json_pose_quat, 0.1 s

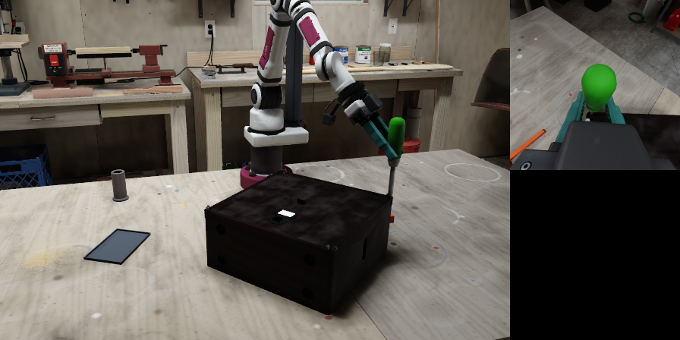R 487 151 246, 56 43 -71, 61 -80 -1, 29. Camera 1333 -389 553, -91 24 -34, 26 97 0
{"arm": {"position": [0.487, 0.151, 0.246], "rotation": [0.125, -0.876, -0.294, -0.360], "gripper": 0.029}}

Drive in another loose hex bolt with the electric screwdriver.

{"arm": {"position": [0.487, 0.151, 0.244], "rotation": [0.123, -0.877, -0.295, -0.359], "gripper": 0.000}}
